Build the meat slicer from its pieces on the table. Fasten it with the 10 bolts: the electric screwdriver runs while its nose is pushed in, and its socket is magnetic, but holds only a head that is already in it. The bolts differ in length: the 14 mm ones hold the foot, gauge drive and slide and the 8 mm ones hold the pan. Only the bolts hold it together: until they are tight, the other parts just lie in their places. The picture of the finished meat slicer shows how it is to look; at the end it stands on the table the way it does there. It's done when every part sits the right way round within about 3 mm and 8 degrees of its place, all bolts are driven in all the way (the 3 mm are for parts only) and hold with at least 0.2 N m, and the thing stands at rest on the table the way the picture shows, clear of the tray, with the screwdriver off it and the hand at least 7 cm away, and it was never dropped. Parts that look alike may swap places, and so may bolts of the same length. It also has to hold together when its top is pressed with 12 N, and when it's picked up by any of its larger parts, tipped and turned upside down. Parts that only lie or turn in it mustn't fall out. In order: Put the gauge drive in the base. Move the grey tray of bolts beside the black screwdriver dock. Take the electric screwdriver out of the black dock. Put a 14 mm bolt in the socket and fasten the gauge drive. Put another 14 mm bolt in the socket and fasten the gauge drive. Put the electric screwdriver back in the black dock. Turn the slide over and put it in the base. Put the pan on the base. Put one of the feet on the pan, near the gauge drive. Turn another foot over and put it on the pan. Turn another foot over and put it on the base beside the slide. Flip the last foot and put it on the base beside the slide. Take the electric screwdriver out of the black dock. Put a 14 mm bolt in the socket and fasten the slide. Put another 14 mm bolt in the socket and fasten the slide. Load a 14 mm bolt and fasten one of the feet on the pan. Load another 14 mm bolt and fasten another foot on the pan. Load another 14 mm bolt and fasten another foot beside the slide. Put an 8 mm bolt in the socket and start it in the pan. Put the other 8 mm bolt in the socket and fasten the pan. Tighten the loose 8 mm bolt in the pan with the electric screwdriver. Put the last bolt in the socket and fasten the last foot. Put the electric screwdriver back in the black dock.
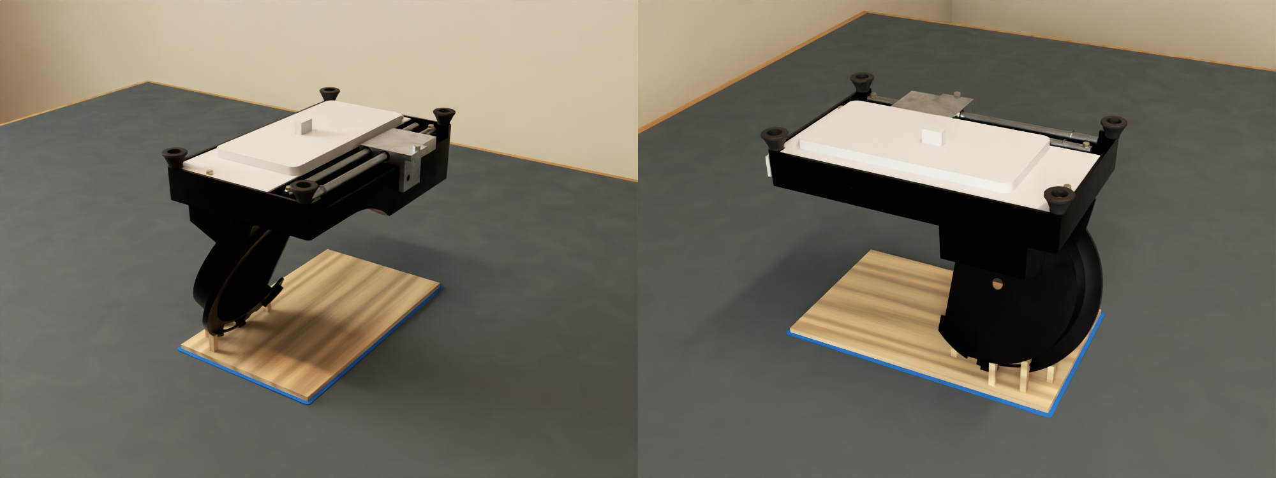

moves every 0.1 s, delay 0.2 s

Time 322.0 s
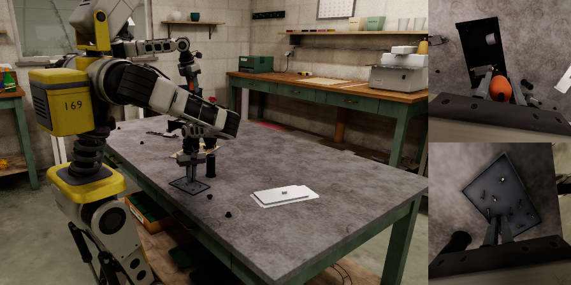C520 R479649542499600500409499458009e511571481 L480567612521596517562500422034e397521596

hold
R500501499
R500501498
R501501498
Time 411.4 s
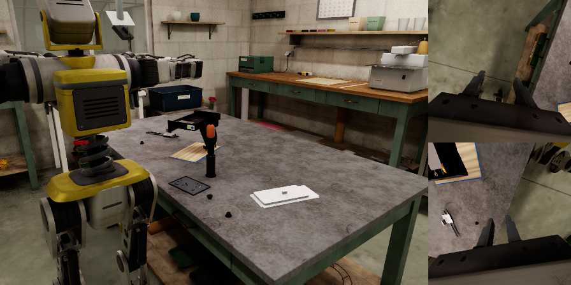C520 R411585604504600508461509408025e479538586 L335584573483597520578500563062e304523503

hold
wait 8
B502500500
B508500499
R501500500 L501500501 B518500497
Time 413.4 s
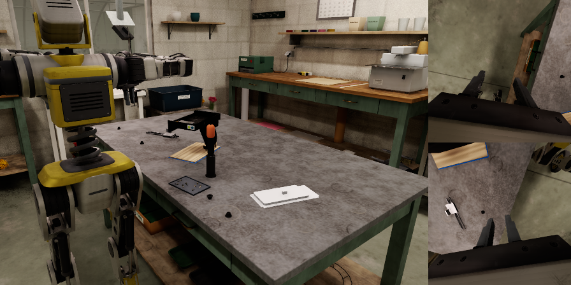C520 R399585628504600508456509410025e466538607 L321584602484596521580500560062e287523532

B563499490
B558499491
B552499492
R499499499 L500499499 B545500492
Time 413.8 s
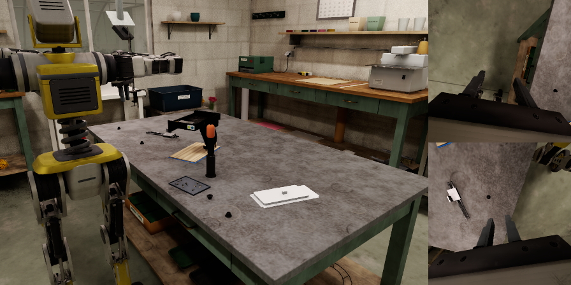C520 R386585651505600508453509412025e453538628 L308584627485597521583501556062e272523559

R498499499 L499499498 B536500494
R498499500500499500500 L498499498501499500500 B526500496
R498499499 L498499497 B515500497
R498500499500499500500 L498499497500499500500 B505500500
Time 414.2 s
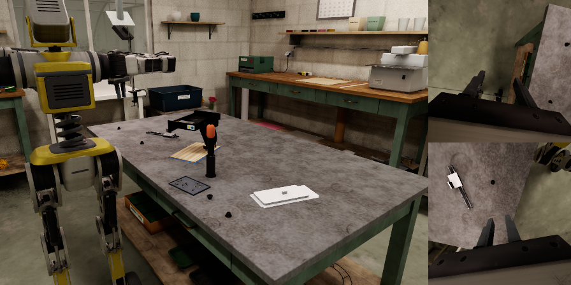C520 R377586668505600508451509414025e444538643 L298584646486597521584501554062e261523578

R495500500500499500500 L496499496500499500500 B500500509
R489499501500498500500 L491500494500497500500 B499500518
R486500501500497500500 L489501494500497500500 B500500517
R494500501 L495501498
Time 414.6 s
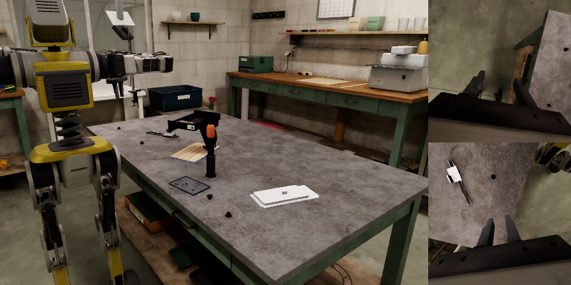C520 R373585671505600508453509412025e439538648 L295584647485597521583500556062e257523580

R507500500500501500500 L505499503500501500500
R512500500500503500500 L510499505500502500500
R508500499 L506500504500502500500
L502501502
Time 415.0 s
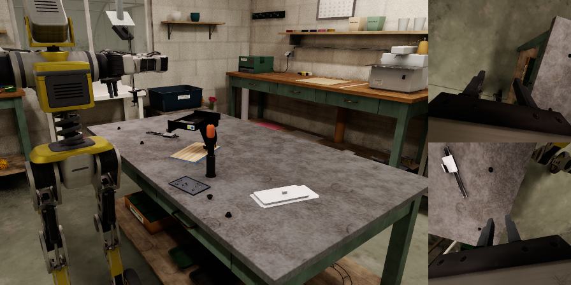C520 R367585672504600508457509410025e434538651 L290584644484597521580500560062e255523576

hold
hold
hold
hold
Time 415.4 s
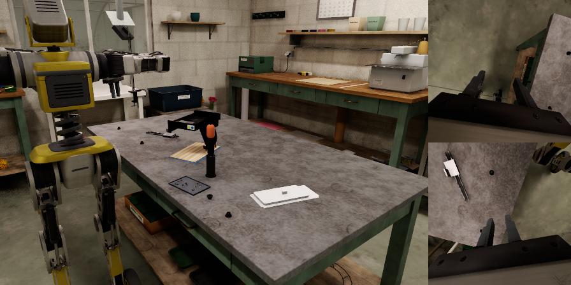C520 R369585672505600508455509411025e436538650 L291584646485597521581500559062e256524577

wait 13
R501501501
R502503505
R505506512
R509511520
R513516526
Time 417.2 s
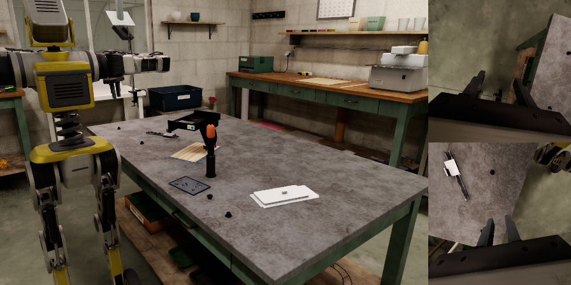C520 R370586673505600508455509411025e436538650 L291584646485597521581500559062e256524577

R517519531
R521520533
R524521532
R525522531
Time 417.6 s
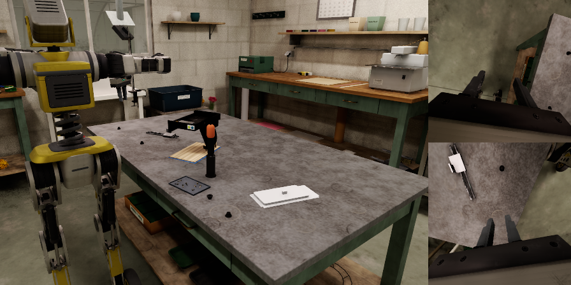C520 R376593686505600507455509411025e438540649 L291584646485597521581500559062e256524577

R527523528
R530524525
R534524521
R536524516
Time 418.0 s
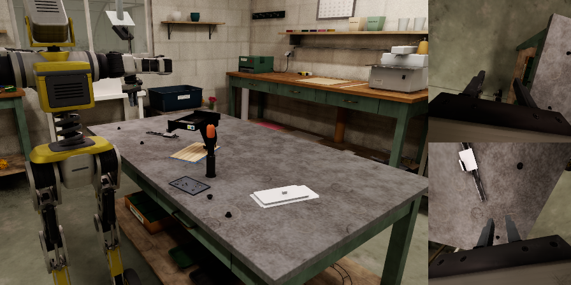C520 R387604699504600507455509411025e439542648 L291584646485597521581500559062e256524577

R537524512
R538524509
R538524504
R539523500
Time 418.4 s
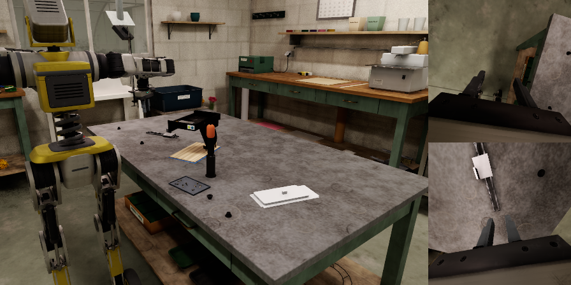C520 R404614706504600508455509411025e442543645 L291584646485597521581500559062e256524577

R539522497500499501500
R538520496
R535516495
R529513495
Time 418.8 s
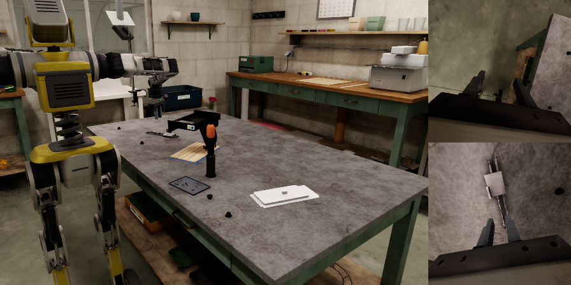C520 R421625705503600508456508411025e447543641 L291584646485597521581500559062e256524577

R519509495
R510505496
R504502499
R501501500
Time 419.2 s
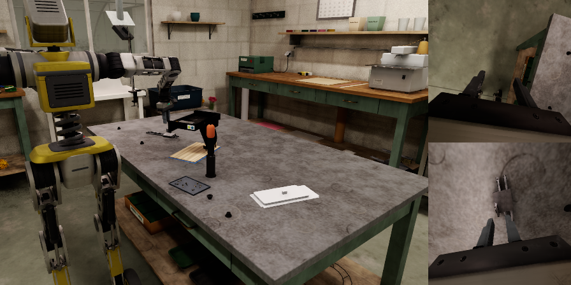C520 R432630703503600508456509411025e450542638 L291584646485597521581500559062e256524577

hold
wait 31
R500501500
R500505502500500499500
R500511503
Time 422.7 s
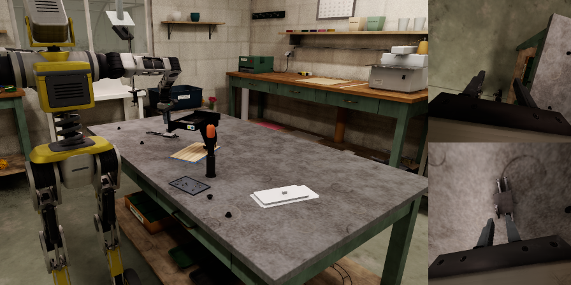C520 R432630703503600508456509411025e450542638 L291584646485597521581500559062e256524577

R500518504
R500523505
R500523503
R501519502e491506507
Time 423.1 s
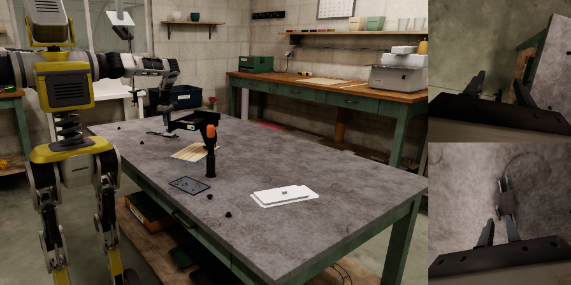C520 R432635705504600508456509411025e448544640 L291584646485597521581500559062e256524577

R502514501
R501510502501500500497
R501507500500500499507
R500504501
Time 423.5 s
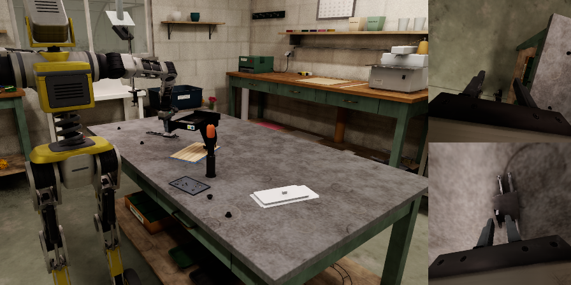C520 R433643706504600508456509411025e444548643 L291584646485597521581500559062e256524577

hold
R500500500
R500499500500500500488
hold
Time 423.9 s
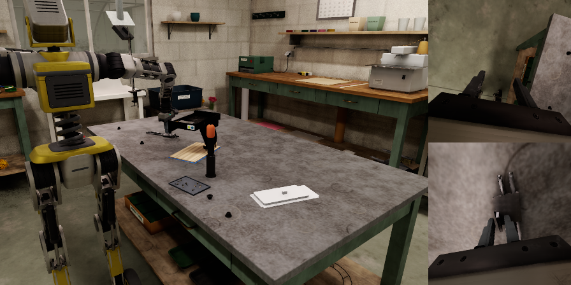C520 R433645706505600508456509411022e443549644 L291584646485597521581500559062e256524577

hold
R500500500
R500500500500500500491
hold
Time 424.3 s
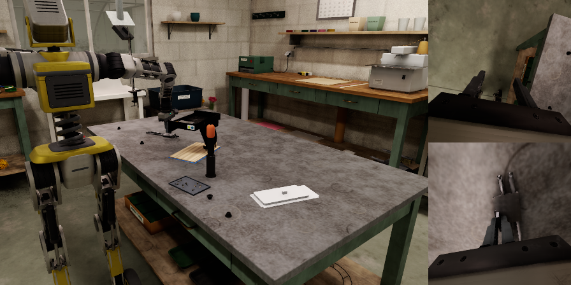C520 R433645706505600508456509411009e443549644 L291584646485597521581500559062e256524577

hold
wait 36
R500499500 L500499499499499499500
R501496500 L500498498497497498500
R499490499501501500500 L499497496494494495503
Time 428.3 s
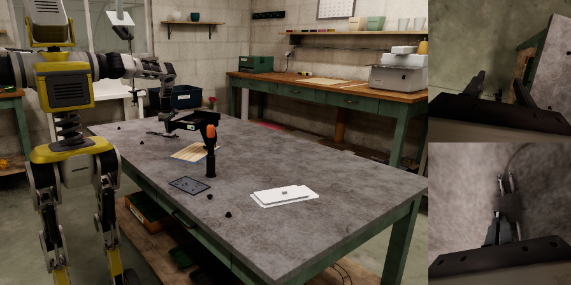C520 R433645706505600508456509411005e443549644 L291584646485597521581500559062e256524577

R495483497500503501500 L498495493491490492500
R488478493499505501500 L497493490489486489493
R482475489499508500500 L497490489487483486500
R474474485499512500500 L497489488486482483490
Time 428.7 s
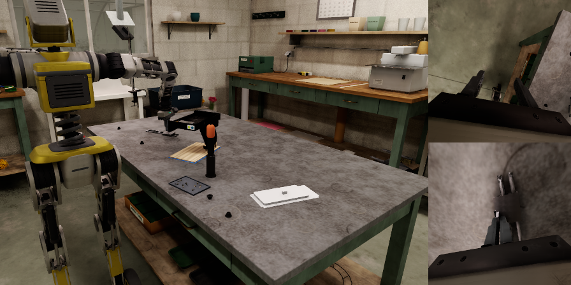C520 R432642705505600508454510412005e445547643 L291582644490599511575500566065e256524577

R467474483499515501500 L498488489487482482500
R464475482499516500500 L499487490488482482497
R465476481499516500500 L499487490489482481500
R465476480498516500500 L499487491491482480500e488507489
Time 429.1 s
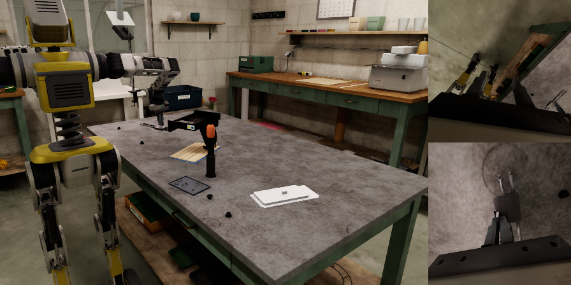C520 R421631699506600506440509421005e449542640 L290578639515599492555499584055e255527576

R464474479498517500500 L499486492492482479500
R464474479498517500500 L498485493494482479496
R465475479497516500500 L498485493495482479500
R464476479496516500500 L498484493497482479500
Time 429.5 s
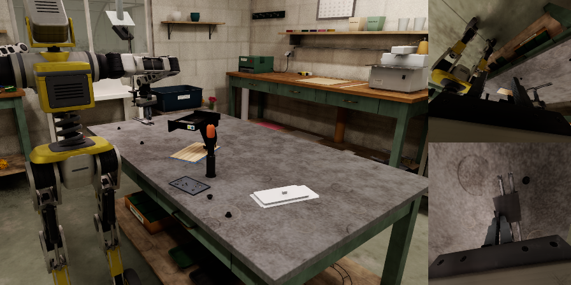C520 R406620690508600503422508438005e449541640 L290571635547587487529499596052e250531572

R464475478496516500500 L497484495499481478500
R464475477495516499500 L497484495500481478496
R463475477494517499500e481499515 L496484495501482478500
R463475479494517499500 L496485496503482478500
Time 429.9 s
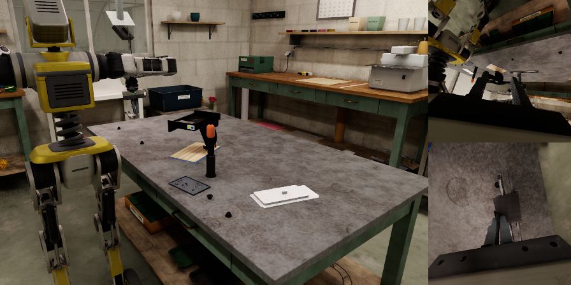C520 R390609681509600496409506459005e445542644 L289564632574567501500499600048e242538561

R464474480493516500500 L496484497505482478500
R464474479492516500500 L495483497507482479500
R463473478491517500500 L493482497508482480500e497532463
R463473477490517501500e476497513 L492483496508483481500e502538467
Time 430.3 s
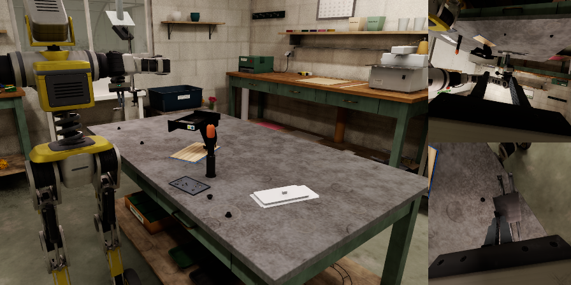C520 R374598671508598484402505482005e435542650 L287557631589538526472499596044e235547545

R463474477488516502500 L492485497508485483500e506535472
R462474478487516503500 L494488498507488487500e507527480
R462474479486517503500 L496493498505492492500
R462475479485517504500 L498496499503496496500e504511494
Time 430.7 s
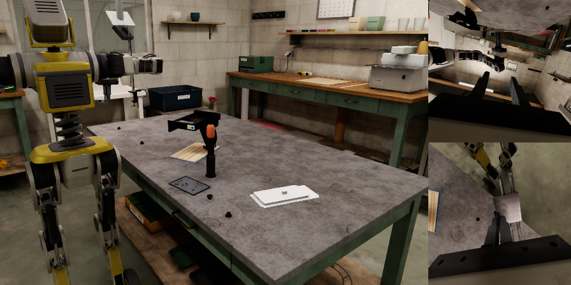C520 R358586661502595468400504507005e425541656 L284550629585508552448500585044e236561530

R462474479484517506500
R462474478483516508500
R460473478482516510500
R460472478481517511500
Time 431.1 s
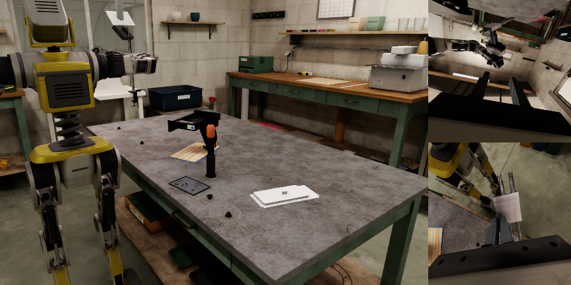C520 R341575652486585449405503531005e416541659 L283548629581499559441500581044e237566527

R460471478480517512500
R461470479480516514500
R462470481480516517500e502511498
R463471483481515518500
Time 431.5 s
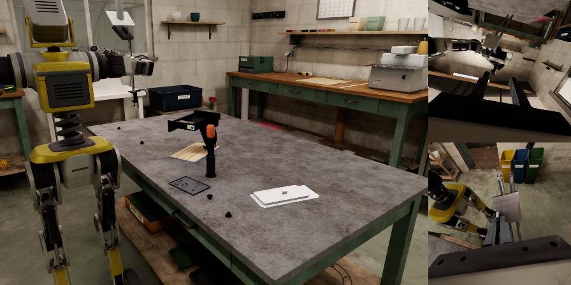C520 R323562642459563434416501554005e413544659 L283548629581499558442500581044e237566527

R465471485482515519500
R469473486483514519500
R474476489485512518500
R481482492489509514500
